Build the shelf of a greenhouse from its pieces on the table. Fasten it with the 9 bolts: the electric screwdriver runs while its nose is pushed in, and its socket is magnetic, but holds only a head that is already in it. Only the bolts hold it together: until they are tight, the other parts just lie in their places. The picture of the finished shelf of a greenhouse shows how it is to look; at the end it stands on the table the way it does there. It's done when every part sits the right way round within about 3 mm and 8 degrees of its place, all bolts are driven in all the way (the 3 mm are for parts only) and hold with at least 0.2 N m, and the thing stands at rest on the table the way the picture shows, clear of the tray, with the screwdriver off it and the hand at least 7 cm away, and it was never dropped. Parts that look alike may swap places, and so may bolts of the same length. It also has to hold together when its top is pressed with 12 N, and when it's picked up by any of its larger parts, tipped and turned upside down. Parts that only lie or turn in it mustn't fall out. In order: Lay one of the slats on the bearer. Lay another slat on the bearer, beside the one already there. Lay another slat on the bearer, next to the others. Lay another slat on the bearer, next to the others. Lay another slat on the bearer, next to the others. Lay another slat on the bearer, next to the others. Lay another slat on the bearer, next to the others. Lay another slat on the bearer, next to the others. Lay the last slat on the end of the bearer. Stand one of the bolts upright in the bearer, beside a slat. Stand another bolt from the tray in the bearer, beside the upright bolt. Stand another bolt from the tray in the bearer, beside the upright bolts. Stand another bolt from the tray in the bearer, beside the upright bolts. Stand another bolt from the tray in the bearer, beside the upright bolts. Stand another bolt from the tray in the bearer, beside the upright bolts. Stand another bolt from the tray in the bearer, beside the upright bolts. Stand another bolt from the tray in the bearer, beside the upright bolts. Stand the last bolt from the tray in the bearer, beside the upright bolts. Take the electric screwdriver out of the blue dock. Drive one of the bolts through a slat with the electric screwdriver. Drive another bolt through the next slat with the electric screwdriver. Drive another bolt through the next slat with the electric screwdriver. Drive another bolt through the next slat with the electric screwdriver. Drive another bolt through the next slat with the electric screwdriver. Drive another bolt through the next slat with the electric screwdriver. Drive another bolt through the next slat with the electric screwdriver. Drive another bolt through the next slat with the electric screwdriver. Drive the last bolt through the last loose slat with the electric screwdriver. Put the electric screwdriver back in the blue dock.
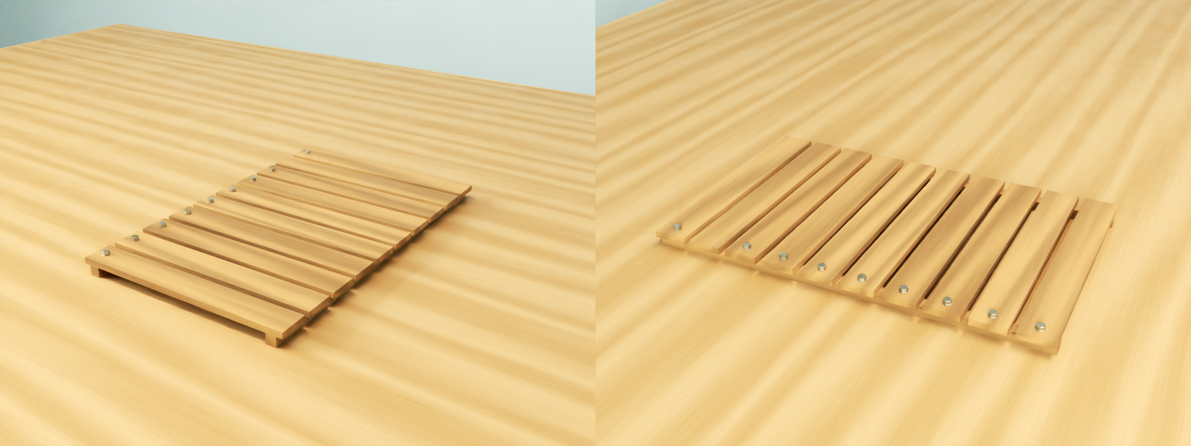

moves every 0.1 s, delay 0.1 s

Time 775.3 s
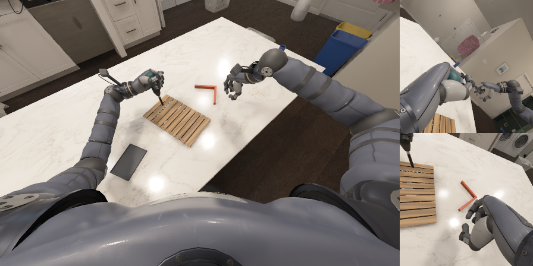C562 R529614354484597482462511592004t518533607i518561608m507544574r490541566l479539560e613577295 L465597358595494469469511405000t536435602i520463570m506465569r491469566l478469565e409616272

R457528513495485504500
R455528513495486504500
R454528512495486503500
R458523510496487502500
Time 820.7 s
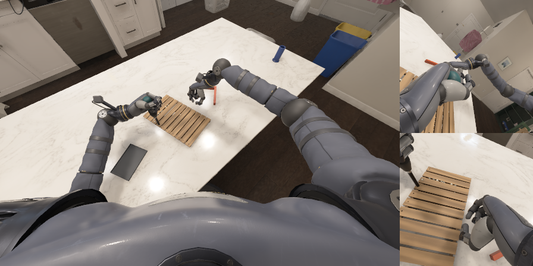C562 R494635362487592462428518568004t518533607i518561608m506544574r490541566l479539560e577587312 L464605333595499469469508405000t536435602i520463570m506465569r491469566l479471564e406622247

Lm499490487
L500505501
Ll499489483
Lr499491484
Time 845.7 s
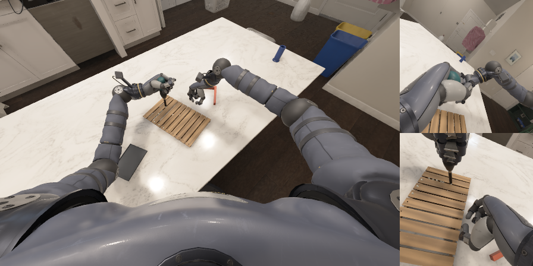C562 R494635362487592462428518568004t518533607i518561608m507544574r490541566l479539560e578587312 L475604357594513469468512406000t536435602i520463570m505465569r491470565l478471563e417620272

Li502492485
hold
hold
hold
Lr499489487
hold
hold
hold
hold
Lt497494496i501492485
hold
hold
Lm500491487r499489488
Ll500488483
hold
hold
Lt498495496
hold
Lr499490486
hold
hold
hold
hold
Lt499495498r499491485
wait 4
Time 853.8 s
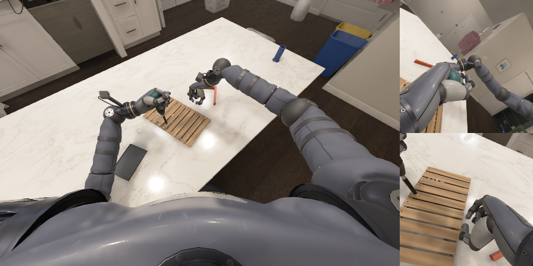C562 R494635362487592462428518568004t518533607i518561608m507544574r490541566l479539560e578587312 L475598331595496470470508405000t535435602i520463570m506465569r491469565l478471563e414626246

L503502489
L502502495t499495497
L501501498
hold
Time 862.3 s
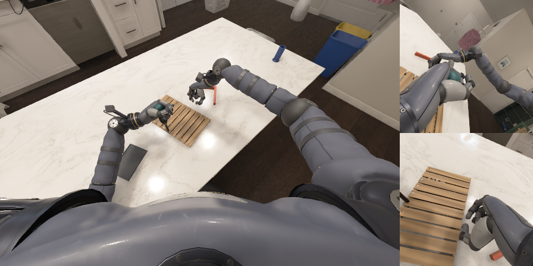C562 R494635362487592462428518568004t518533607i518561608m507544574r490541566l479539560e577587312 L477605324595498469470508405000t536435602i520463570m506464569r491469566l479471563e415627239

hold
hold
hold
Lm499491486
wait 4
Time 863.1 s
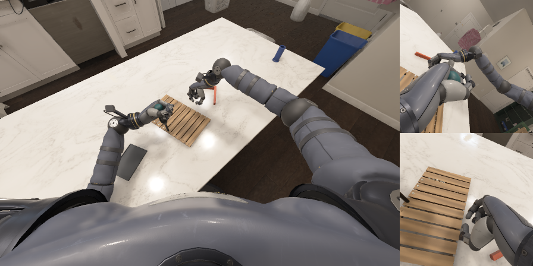C562 R494635362487592462428518568004t518533607i518561608m507544574r490541566l479539560e577587312 L477605324595498469469508405000t536435602i520463570m505464569r491469565l479471563e414627239

L500504501
hold
hold
Lm500491486l499489484
hold
hold
hold
Lt497494496r498490488
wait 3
L498503504497500497500
L496501509494500495500
L492499516489500493500
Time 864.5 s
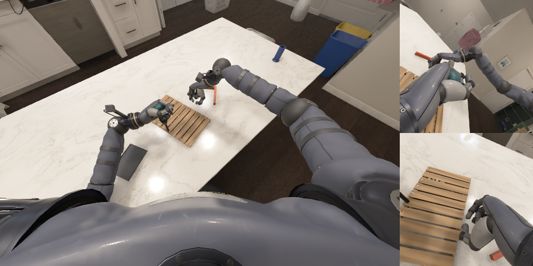C562 R494635362487592462428518568004t518533607i518561608m506544574r490541566l479539560e577587312 L477605325595497469470507405000t535435602i520463570m505464569r491469565l478471563e414627240

L489498522485500492500
L488500525484500491500t498494496
L487503527483500491500r499489488
L488505525484500491500
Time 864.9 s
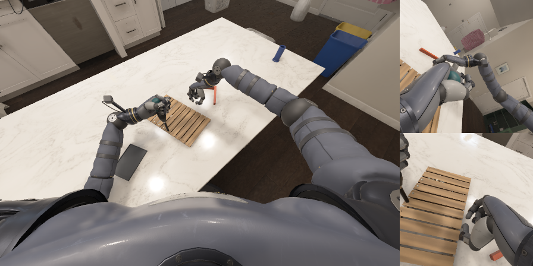C562 R494635362487592462428518568004t518533607i518561608m506544574r490541566l479539560e577587312 L473603333594483471470493405000t535435602i520463570m505464569r491469565l478471563e413626245

L489506521486500492500
L492505514490500494500
L496502507
L498500502t499495497
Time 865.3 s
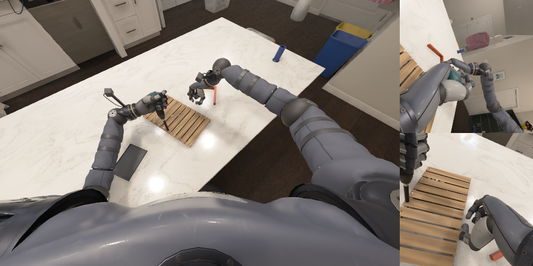C562 R494635362487592462428518568004t518533607i518561608m506544574r490541566l479539560e577587312 L468603342592468476468477408000t535434602i520463570m505464569r491469566l478471563e413625251

L499499500
L500498500
L500496500
L499494500
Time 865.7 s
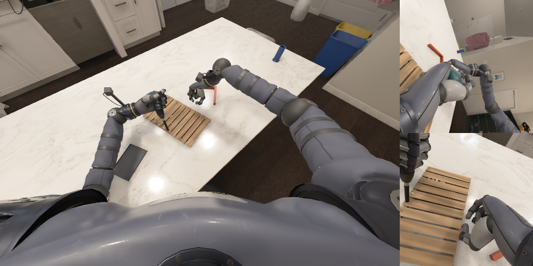C562 R494635362487592462428518568004t518533607i518561608m506544574r490541566l479539560e578587312 L468602342591467476468477408000t536435602i520463570m505464569r491469565l478471563e413625251

L499494501t498495497l500488483
L497494505503500501500
L494493512506500501500
L489492521509499502500
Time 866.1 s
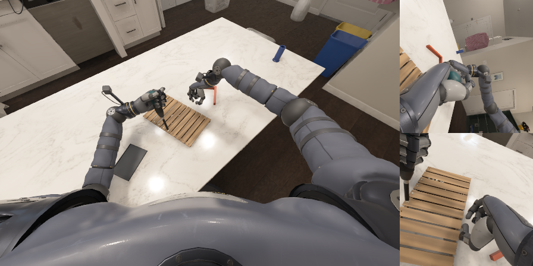C562 R494635362487592462428518568004t518533607i518561608m507544574r490541566l479539560e577587312 L466600344592468475468480407000t536435602i520463570m505464569r491469565l479471563e413624255

L484492529513499503500
L482492532515499503500
L484495529514499503500
L489500521510499502500
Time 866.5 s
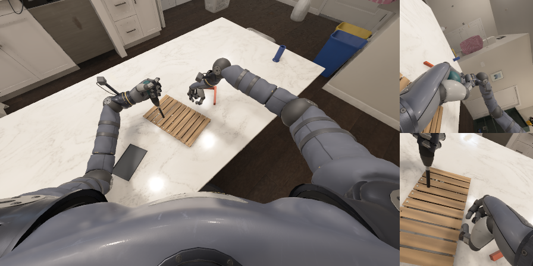C562 R494635362487592462428518568004t518533607i518561608m506544574r490541566l479539560e578587312 L461598354593475472469494405000t536435602i520463570m505464569r491469565l479471563e414621265

L494502511506499501500
L497502505
L499501501r499489487
L501501500500500501500
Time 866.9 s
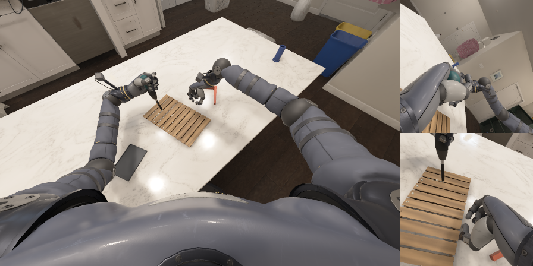C562 R494635362487592462428518568004t518533607i518561608m507544574r490541566l479539560e578587312 L457599360593479470470503405000t536435602i520463570m505464569r491469565l479471563e415618273

L501500500l499489483
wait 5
Lm500491487
Lr499489488
hold
hold
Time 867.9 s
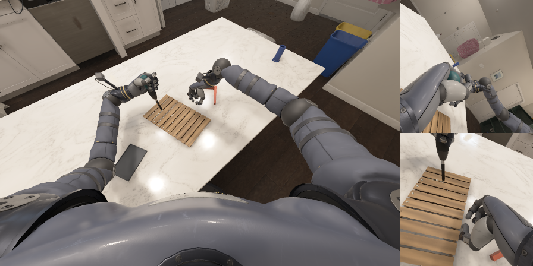C562 R494635362487592462428518568004t518533607i518561608m507544574r490541566l479539560e578587312 L457599360593479470470503405000t536435602i520463570m505464569r491469565l478471563e415618273

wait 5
Lt498496498
hold
hold
hold
L501502499t498495497l500488483
L502504498i502492484
hold
hold
hold
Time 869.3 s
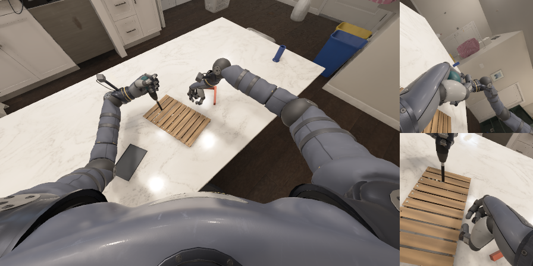C562 R494635362487592462428518568004t518533607i518561608m507544574r490541566l479539560e578587312 L458600360593479470470503405000t536435602i520463569m506464569r491469565l479471563e416619272

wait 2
L500500500
L501502500
L502503499
L502504499i501492485
L502504499
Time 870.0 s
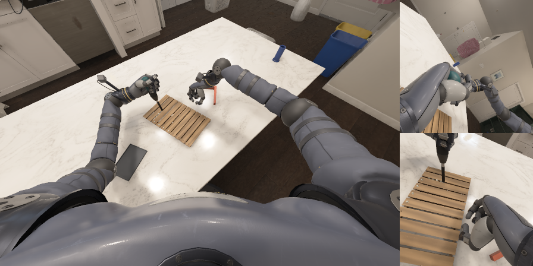C562 R494635362487592462428518568004t518533607i518561608m507544574r490541566l479539560e578587312 L458601360593479470470503405000t536435602i520463569m506464569r491469565l479471563e416619272

L503506499l499489484
L503508499
L502509498
L502509498
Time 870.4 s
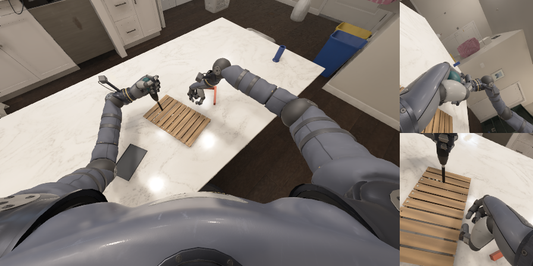C562 R494635362487592462428518568004t518533607i518561608m507544574r490541566l479539560e577587312 L459602360593481470470504405000t536435602i520463569m506464569r491469565l479471563e416619272

L499508500498500498500
L497508502497501496500
L501507500498501498500t498494496
L507506496501500502500
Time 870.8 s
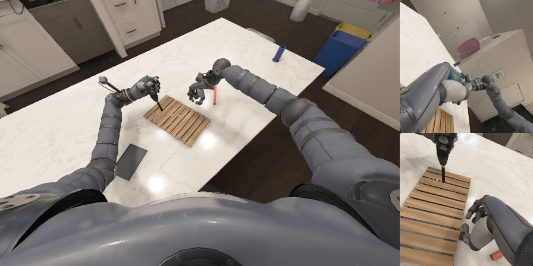C562 R494635362487592462428518568004t518533607i518561608m507544574r490541566l479539560e577587312 L458603360593480470470503405000t536435602i520463569m506464569r491469565l479471563e416619273

L511505492503500505500
L512504491505500507500
L512502492505500507500
L510500494504500505500
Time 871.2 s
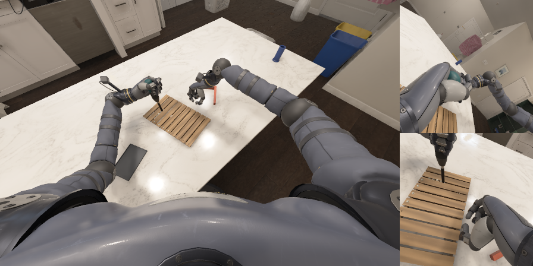C562 R494635362487592462428518568004t518533607i518561608m506544574r490541566l479539560e577587312 L462603357595490469470506405000t536435602i520463569m506464569r491469565l479471563e415620270

L506496496502500503500
L502491498
L500490499
L500492498
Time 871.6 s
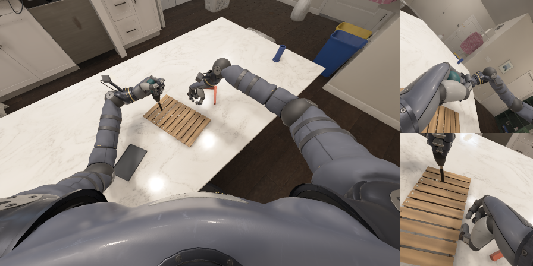C562 R494635362487592462428518568004t518533607i518561608m507544574r490541566l479539560e578587311 L465602355595497469470507405000t536435602i520463569m506464569r491469565l478471563e415620268

L503493493t498495497
L507493486
L511494478
L515496471
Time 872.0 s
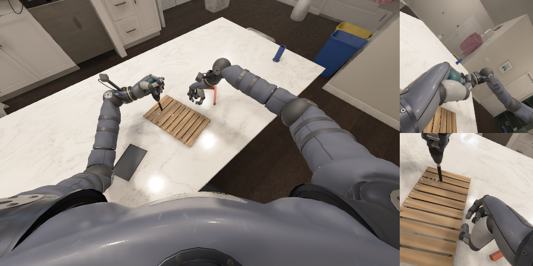C562 R494635362487592462428518568004t518533607i518561608m507544574r490541566l479539560e578587311 L466599352595496469470508405000t536435602i520463569m506464569r491469565l478471563e414621266

L518497464e498509469
L520498460
L521497458
L521496458i502492485
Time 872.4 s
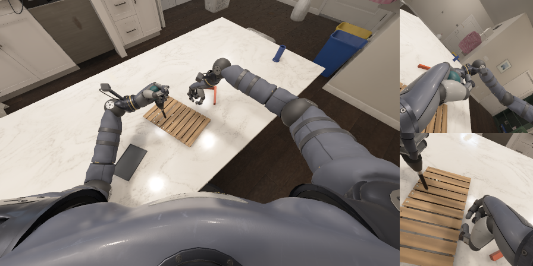C562 R494635362487592462428518568004t518533607i518561608m506544574r490541566l479539560e578587312 L473598338595496470470507405000t536435602i520463569m506464569r491469565l478471563e414625253

L519497464500501500500
L515500471
L510502481
L506502488
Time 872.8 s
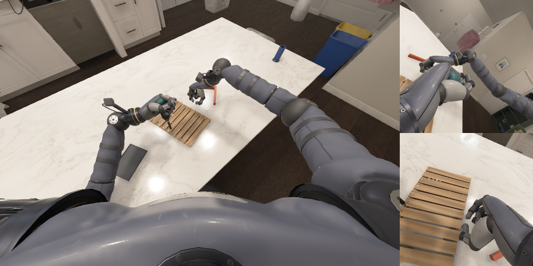C562 R494635362487592462428518568004t518533607i518561608m506544574r490541566l479539560e577587312 L482598322595496469469507405000t536435602i520463569m506464569r491469565l478471563e415627238

L503502494
L501502498
hold
hold
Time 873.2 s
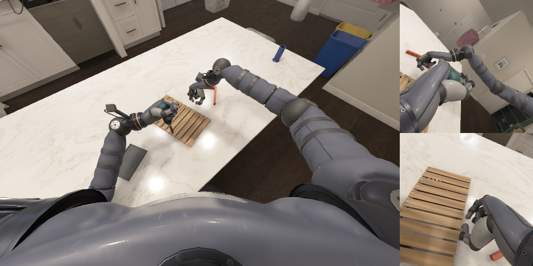C562 R494635362487592462428518568004t518533607i518561608m506544574r490541566l479539560e577587312 L483598320595495469469507405000t536435602i520463569m506464569r491469565l478471563e415627237

L500500500501500501500
hold
Li501492485l500488483
hold
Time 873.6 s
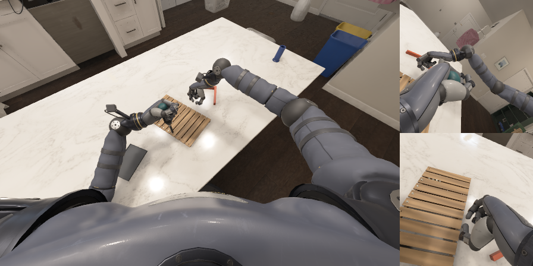C562 R494635362487592462428518568004t518533607i518561608m506544574r490541566l479539560e577587312 L483599320595496469469508405000t536435602i520463569m506464569r491469565l479471563e415627237

hold
hold
hold
hold
Lr498489488
Ll499489483
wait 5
Lr499489488
hold
hold
hold
L499502499
L499503499
L500503500
L500502500
